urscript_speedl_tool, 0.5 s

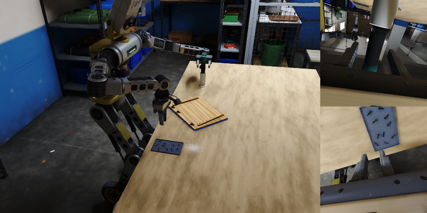R -14 757 1139, 0 100 0, -37 0 -93, 26. L 268 737 1769, -17 9 -98, 98 0 -17, 65. Base. Camera 888, -2 51 86, 100 4 0

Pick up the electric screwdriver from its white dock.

speedl(in_tool([0.000, 0.000, 0.000, 0.00, 0.00, 0.00]), a=5) # right
rq_move(194) # right
speedl(in_tool([-0.044, 0.001, -0.035, 0.00, 0.49, 0.01]), a=5) # left
rq_move(67) # left
set_base([0.000, 0.000, 0.000])
